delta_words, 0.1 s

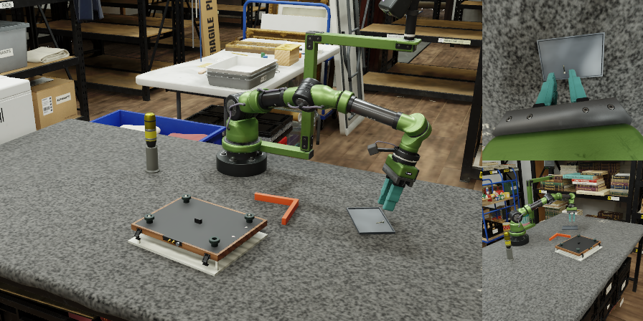R 393 666 1394, -27 96 -4, -14 0 99, 26. Camera 731, 0 36 93, 100 -1 0

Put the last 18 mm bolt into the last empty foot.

R down 1 tipaway 0 close 14
